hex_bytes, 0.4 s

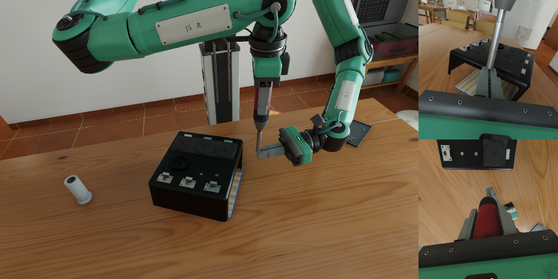R 97 303 445, 0 100 0, 10 0 100, 36. L 107 470 446, -98 9 -16, -16 0 99, 2. Camera 624, -5 67 74, 100 8 0

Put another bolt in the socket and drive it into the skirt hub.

7FC80A7F7800800800FF17EF80A7FA8027F7818D93
